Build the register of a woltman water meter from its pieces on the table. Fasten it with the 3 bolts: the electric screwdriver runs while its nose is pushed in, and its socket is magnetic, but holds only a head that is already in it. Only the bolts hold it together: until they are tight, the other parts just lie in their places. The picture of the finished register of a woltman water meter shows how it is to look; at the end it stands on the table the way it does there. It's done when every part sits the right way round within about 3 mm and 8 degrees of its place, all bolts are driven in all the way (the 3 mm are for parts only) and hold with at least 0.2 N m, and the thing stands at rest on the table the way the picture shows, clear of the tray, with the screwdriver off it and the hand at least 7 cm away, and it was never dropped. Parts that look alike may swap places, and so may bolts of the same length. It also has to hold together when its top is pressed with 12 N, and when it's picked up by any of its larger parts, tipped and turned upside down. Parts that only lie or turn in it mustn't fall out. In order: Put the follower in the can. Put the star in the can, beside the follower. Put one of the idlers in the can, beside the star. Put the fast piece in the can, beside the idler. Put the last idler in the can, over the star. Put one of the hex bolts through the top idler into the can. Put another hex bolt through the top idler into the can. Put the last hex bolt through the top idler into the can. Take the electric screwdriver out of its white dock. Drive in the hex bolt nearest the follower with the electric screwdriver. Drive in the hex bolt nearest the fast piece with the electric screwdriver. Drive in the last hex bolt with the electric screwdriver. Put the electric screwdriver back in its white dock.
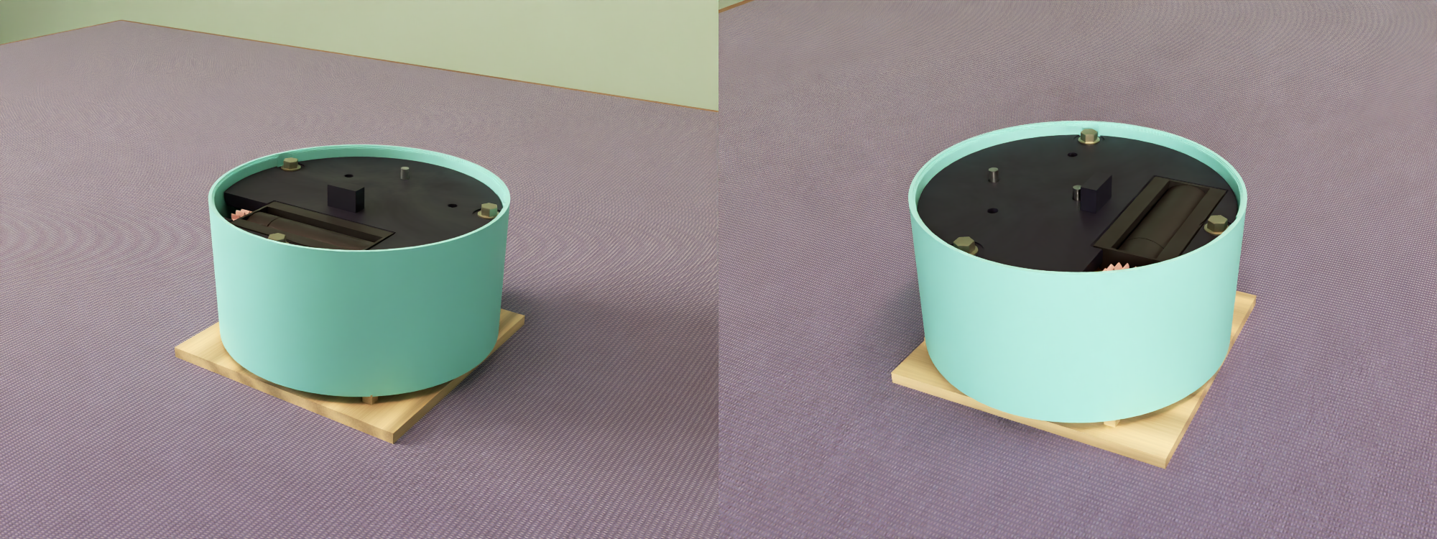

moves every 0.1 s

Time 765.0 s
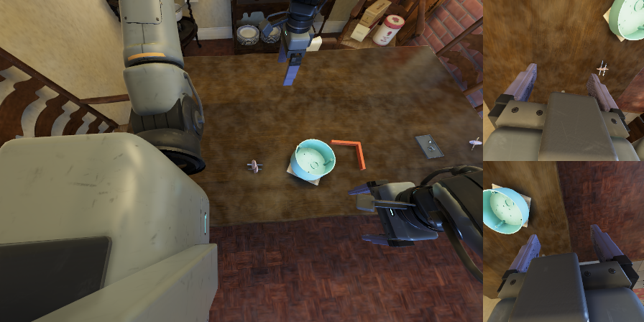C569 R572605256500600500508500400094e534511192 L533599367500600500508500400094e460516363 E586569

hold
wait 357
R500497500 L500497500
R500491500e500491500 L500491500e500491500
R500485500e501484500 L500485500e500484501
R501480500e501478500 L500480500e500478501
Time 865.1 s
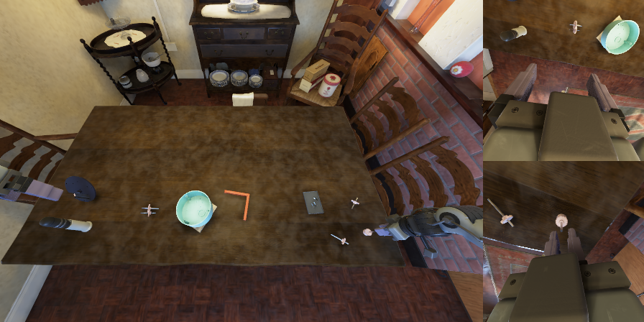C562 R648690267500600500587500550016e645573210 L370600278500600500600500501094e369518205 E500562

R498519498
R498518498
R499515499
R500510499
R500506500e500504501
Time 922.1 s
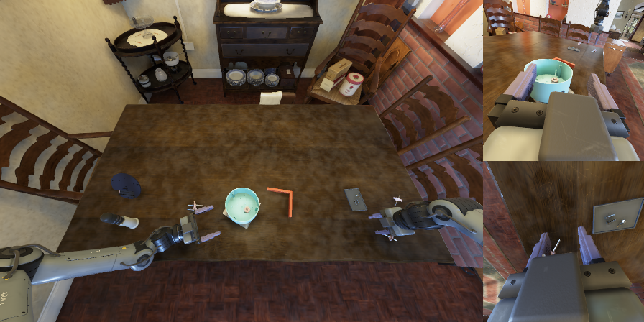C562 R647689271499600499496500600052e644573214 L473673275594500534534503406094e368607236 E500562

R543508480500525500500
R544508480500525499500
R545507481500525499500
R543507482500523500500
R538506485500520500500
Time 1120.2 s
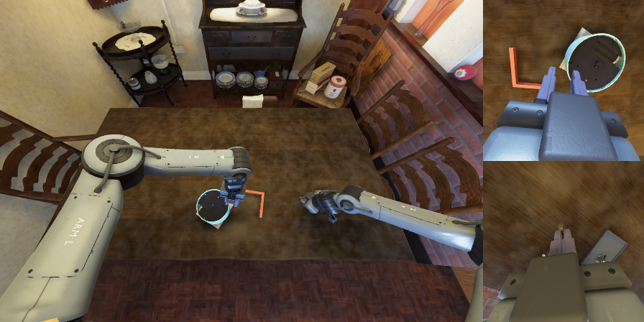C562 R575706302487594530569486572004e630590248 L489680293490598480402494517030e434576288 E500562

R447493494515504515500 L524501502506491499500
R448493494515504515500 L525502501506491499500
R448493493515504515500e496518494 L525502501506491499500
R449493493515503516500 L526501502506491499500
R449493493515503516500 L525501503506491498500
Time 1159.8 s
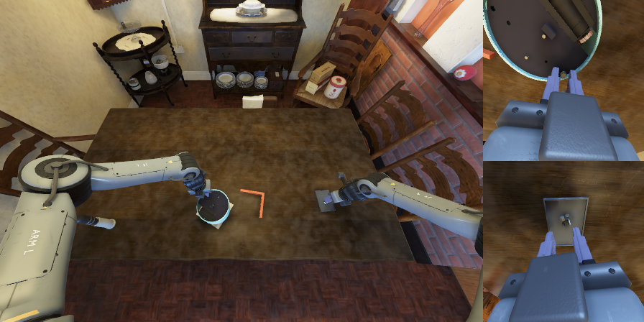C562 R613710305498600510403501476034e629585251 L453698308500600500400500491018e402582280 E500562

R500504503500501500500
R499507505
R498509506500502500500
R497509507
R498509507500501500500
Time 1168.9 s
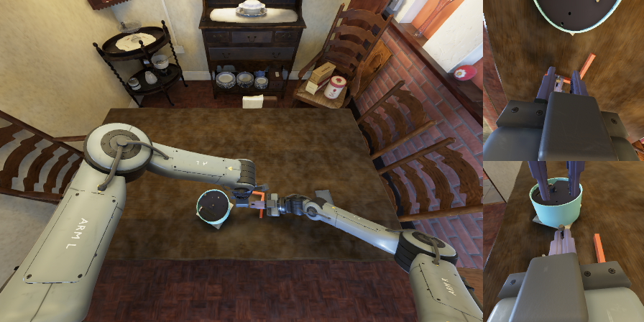C562 R507696295406534509506493600004e613621245 L500682295499600500502500600030e442567289 E500562

R484497498493502506500 L509501497500509500500
R492498500 L505500499500504500500
R498500499499500501500
hold
hold
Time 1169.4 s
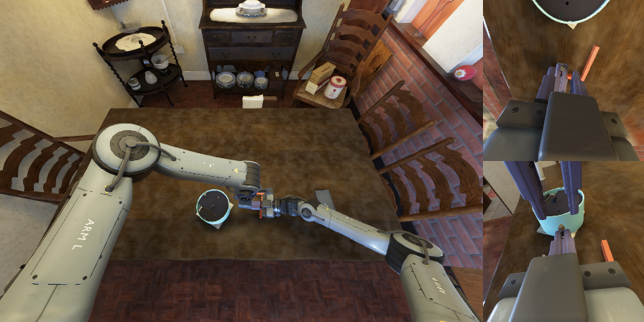C562 R503695294405529508508500600004e611624245 L502683295499600500511500599030e445567288 E500562

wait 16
L500500500500500500481
L500502500500501500500
L501506500500502500500
L501510499500502500500
L501512499500503499500
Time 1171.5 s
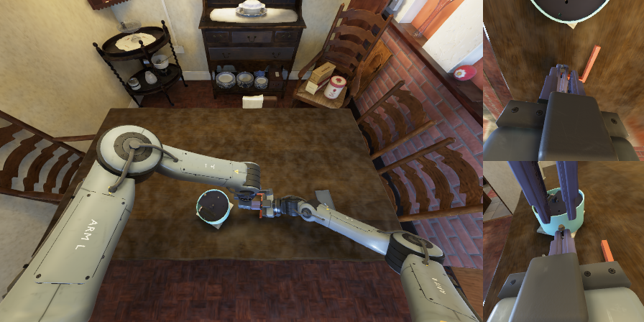C562 R503695294405529508508500600004e611623245 L503685294499600500513500599017e445568288 E500562

L501511499500503499500
L501509499
L501508500500501500500
L500506500
L500504500
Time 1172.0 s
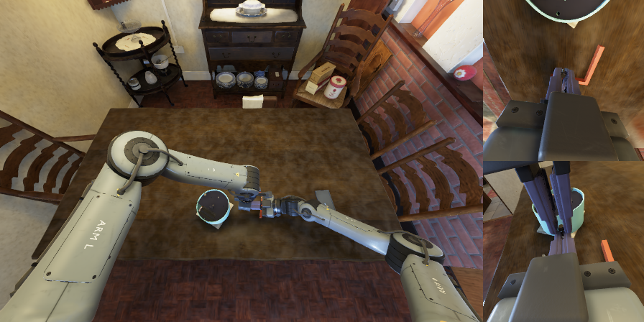C562 R503695294405529508508500600004e611623245 L503690294500600500516500599011e447572288 E500562

hold
L500502501
L499501501500500500489
R499499500500500500500 L499501500
hold
R500499500
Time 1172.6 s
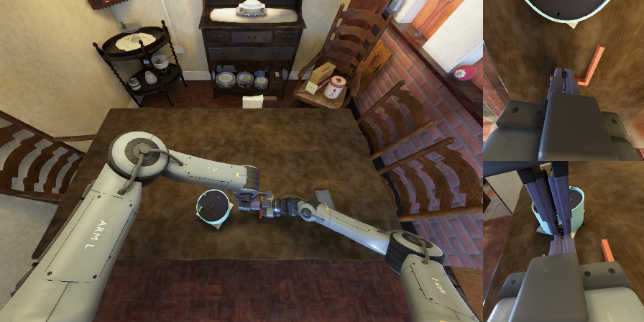C562 R503695294405530508508500600004e611623245 L503690294500600500516500599008e447572288 E500562

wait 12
R500499500500500501515
R500499500500500501514
hold
hold
hold
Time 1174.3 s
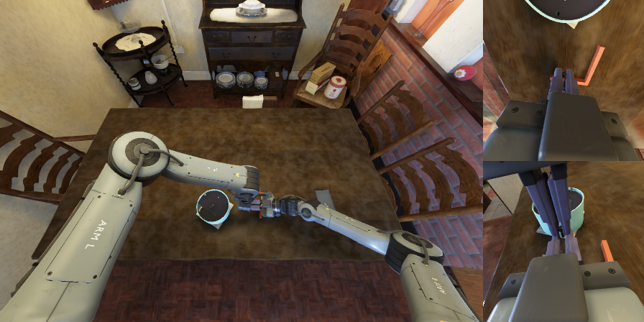C562 R503695294405529508508500600017e611624245 L503691294500600500516500599007e447572288 E500562

hold
hold
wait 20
R501500500 L500499500
R503499500 L499496500
R508499500502500499516 L496494500500498500500
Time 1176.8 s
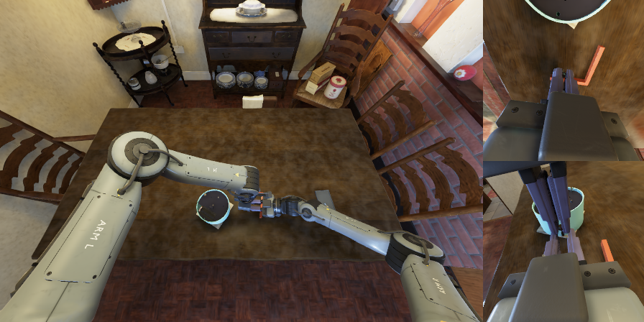C562 R504695294405529508509500600018e611623245 L503690294500600500516500599007e446572288 E500562

R516499501505499496500 L489493500500494500500
R524500501508497493500 L482494499500489500500e482493502
R533503502513494489500e518477504 L474497498500483500500
R541505503518491485500 L468500495500478500500
R546507505522489483500 L468503496500477500500e463511498
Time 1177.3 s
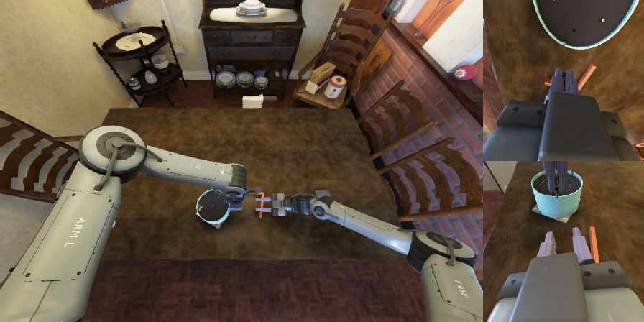C562 R519696295410543508498478598034e620613246 L491687293500600500490500599007e434569289 E500562

R549510503523487481500e518473501 L471506496500479501500e465519497
R551510504523485480500 L478505497500484501500
R552509504521483479500 L487503498500490501500
R552507505520482480500 L495499500500495500500
R551509504519480480500
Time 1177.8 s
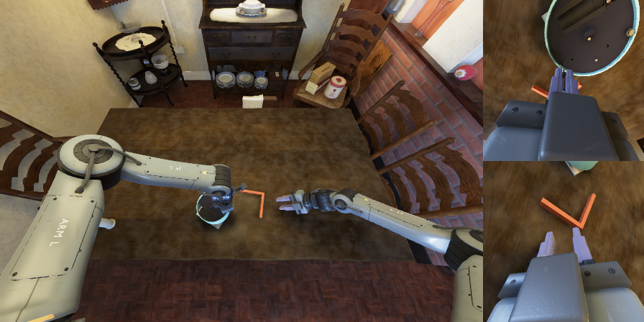C562 R544700297427568508462450578034e628599245 L481689292499600500465500594007e423574287 E500562

R551510502517479480500
R551509504516478480500
R551509505514476479500
R549508505513475479500e501485507
R550508505511475480500 L499500501
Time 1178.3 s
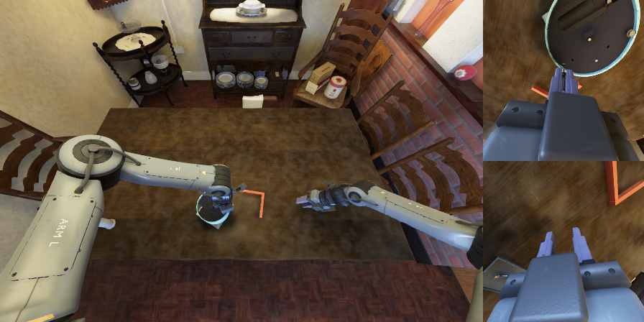C562 R575705300458590507415458530034e631590247 L481689292500600500464500593007e423574287 E500562

R551507504509474480500
R551506504507473480500 L500500500
R549505504505474481500
R543504504503477484500
R535504503502481487500e496494508
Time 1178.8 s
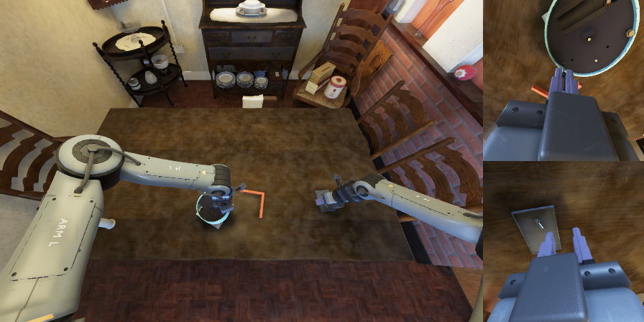C562 R603708302488599506403490480034e630586250 L481689292500600500464500593007e422574287 E500562

R525503502501487490500
R515502501500492493500
hold
R501500500
hold
R500500500
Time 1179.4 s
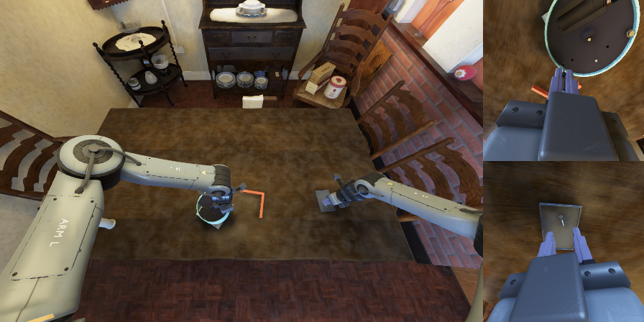C562 R610710302498600506406500467034e629585252 L481689292500600500464500593007e423575287 E500562

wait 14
L500501500
L499504500
L499506499
L500509499
L500510499
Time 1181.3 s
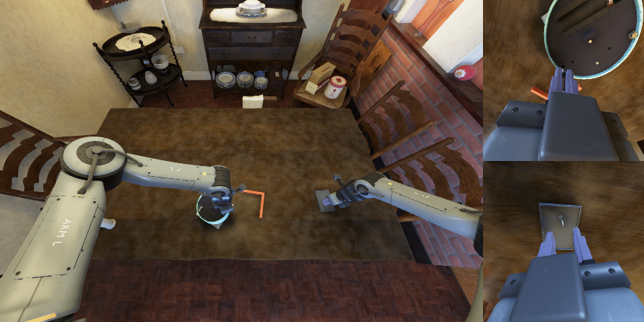C562 R610710302498600506406500467034e629585252 L481692291500600500464500593007e423576287 E500562

L499508500
L499504501
L500502500
hold
hold
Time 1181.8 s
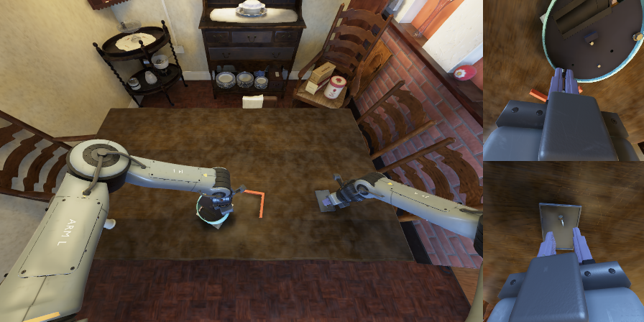C562 R610710302498600506406500467034e629585252 L481695291500600500464500593007e423578287 E500562

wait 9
L500501500
L501502500
L501503500
L500503500
L500503500
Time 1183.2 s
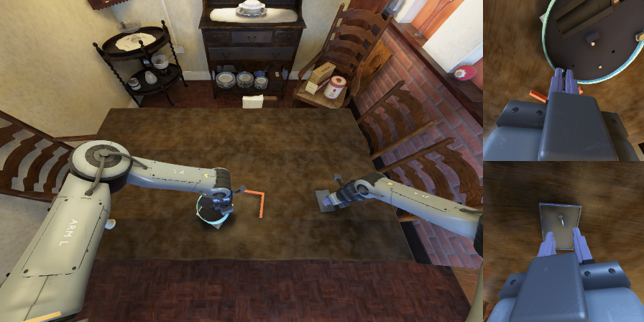C562 R610710302498600506406500467034e629585252 L481696291500600500464500593007e424579287 E500562

L500503500
L500503500
L500504500
L500504500
hold
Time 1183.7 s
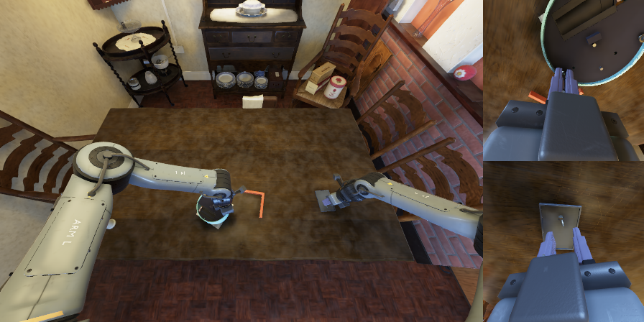C562 R610710302498600506406500467034e629585252 L481698291500600500464500593007e424580287 E500562

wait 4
L500500500500500500515
L500500500500500500511
hold
hold
hold
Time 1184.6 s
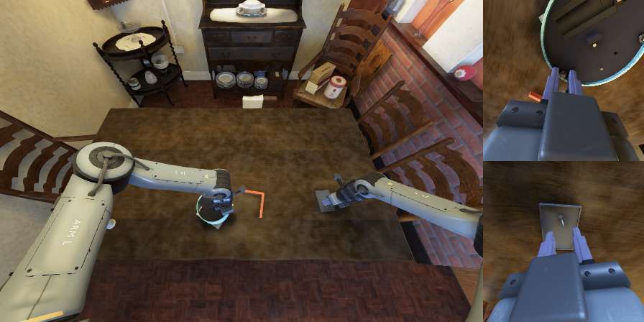C562 R610710302498600506406500467034e629585252 L481698291500600500464500593018e424580287 E500562

hold
hold
hold
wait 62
R500500500500500500478
R500502500500499500500
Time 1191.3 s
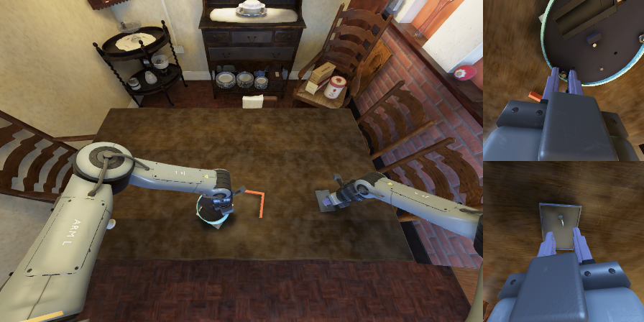C562 R610710302498600506406500467034e629585252 L481698291500600500464500593018e424580287 E500562

R500505500
R500509500
R501511501
R500512501501499500500
R500512501
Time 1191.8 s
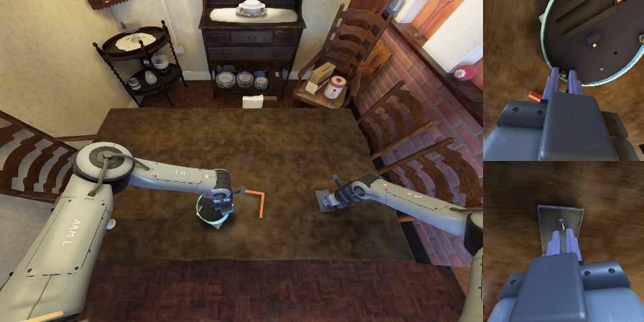C562 R610715303498600506406500466012e627588253 L481698291500600500464500593018e424580287 E500562

R500511500
R500509501
R500507500
R501504500
hold
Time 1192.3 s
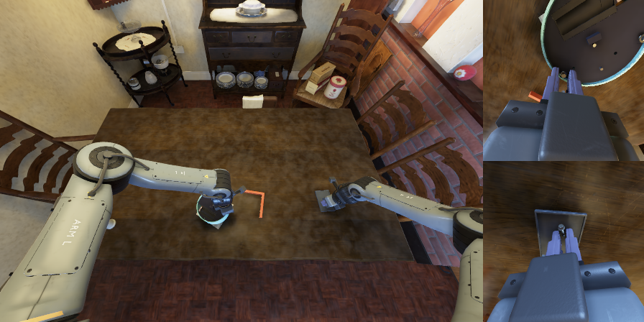C562 R610719303498600506406500465012e625591254 L481698291500600500464500593018e424580287 E500562

hold
R500501500500500500488
hold
hold
hold
hold
